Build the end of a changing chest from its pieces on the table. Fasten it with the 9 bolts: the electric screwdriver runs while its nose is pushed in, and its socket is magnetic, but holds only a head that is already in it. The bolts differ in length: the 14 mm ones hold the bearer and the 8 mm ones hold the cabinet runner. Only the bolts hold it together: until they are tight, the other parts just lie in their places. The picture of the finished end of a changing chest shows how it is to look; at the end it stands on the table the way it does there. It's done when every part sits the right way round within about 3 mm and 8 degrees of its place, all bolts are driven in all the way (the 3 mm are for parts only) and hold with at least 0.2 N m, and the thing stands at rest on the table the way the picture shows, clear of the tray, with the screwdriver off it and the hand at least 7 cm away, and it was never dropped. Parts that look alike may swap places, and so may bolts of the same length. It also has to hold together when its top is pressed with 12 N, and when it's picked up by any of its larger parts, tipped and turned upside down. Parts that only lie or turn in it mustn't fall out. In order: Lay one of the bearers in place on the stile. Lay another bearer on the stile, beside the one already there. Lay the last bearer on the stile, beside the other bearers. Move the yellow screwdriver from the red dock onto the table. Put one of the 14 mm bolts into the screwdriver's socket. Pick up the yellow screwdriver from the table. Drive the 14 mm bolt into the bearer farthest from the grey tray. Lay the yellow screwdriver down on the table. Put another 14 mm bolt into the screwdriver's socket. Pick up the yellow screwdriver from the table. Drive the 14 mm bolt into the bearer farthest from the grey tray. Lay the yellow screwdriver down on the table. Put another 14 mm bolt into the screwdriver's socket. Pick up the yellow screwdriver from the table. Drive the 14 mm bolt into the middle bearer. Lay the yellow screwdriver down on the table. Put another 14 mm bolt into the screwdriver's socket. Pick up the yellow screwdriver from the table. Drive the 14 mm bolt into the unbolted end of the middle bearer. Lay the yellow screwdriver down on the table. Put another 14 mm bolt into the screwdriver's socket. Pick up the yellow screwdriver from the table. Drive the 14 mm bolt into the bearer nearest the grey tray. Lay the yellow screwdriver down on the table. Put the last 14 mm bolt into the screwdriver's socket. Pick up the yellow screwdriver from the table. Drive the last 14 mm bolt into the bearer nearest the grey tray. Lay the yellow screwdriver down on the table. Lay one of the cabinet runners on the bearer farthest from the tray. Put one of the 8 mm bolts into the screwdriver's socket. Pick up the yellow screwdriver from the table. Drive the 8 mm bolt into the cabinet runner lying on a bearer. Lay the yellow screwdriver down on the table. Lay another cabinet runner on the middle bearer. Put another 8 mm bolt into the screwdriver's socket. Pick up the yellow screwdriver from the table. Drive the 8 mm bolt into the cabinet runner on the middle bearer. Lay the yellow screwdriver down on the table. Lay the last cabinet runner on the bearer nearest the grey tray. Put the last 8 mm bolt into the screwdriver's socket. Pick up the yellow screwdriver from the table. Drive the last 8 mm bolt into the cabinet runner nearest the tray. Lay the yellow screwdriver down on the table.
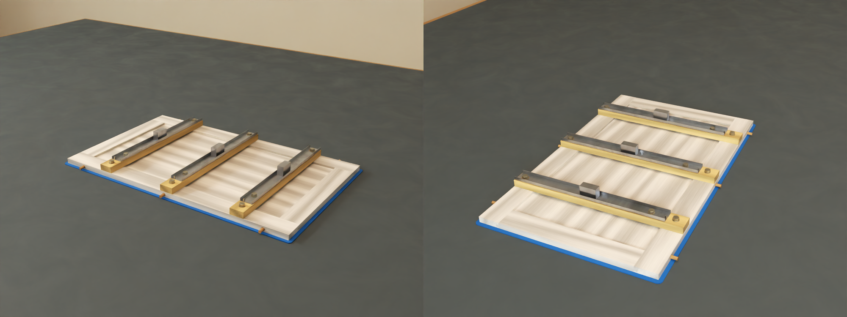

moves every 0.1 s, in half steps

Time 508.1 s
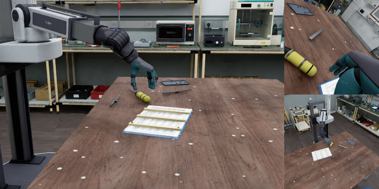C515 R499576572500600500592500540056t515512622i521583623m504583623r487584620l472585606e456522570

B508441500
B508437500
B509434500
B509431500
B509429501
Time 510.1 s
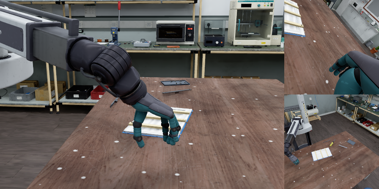C515 R504576428500600500592500540056t515512622i521583623m504583623r487584620l472585606e461522427

B505459501
B505464501
B504469500
B503475500
B502482500
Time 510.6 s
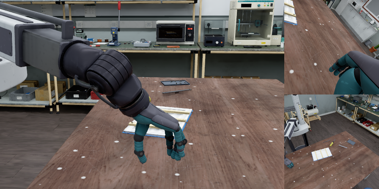C515 R505576407500600501592500540056t515512622i521583623m504583623r487584620l472585606e462522408

B502487500
B501493500
hold
hold
hold
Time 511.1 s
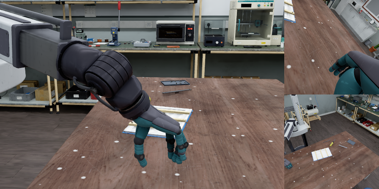C515 R505576404500600500592500540056t515512622i521583623m504583623r487584620l472585606e462522405

hold
hold
hold
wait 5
Ri499501499m500499500
Rt500494501i498507499m500488497r500494499l500498500
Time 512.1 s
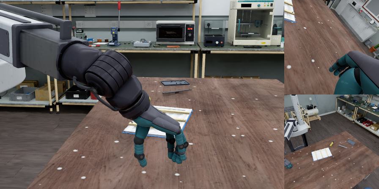C515 R505576404500600500592500540056t515512622i521583623m504583623r487583620l472585606e462522405

Rt500487501i496514497m501469486r500477493l502484501
Rt500481500i495518496m501463478r502456475l505466493
Rt500483499i496514496m502467469r503458467l508455476
Rm501481476r503471467l507465468
Rl505482475
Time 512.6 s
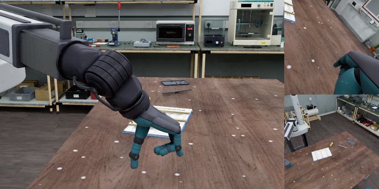C515 R505576404500600500592500540065t515490622i515603619m506538590r490533585l480536582e462522405

Rm500497494l503494485
Rm500499498r501499496l502498493
hold
Rr500500498
Rl501500498
R503500508t500504500i500497501l501500499
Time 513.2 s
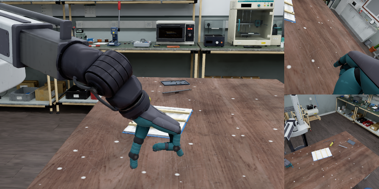C515 R505576404500600500592500540065t515490622i515603619m506537587r491531578l481533571e462522405

R505500521500496500500t500508500i500494502
R509502543499494502500t500510500i500491503
R514504570499490502500t501511500i500490503
R515504589497488501500t501510497i500490498
R517502594498486499500t500512489i499489491
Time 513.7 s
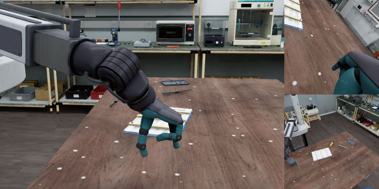C515 R508577418500600499589501546046t515503622i515591622m506537587r491532578l481533571e465522416

R516502596500486500500t500510487i500489486
R514504595499486502500t500509488i501490486
R513504594499488502500t501508492i502490491
R513502594500488500500t501509495i502490496
R514502592500486500500t501510496i501491498
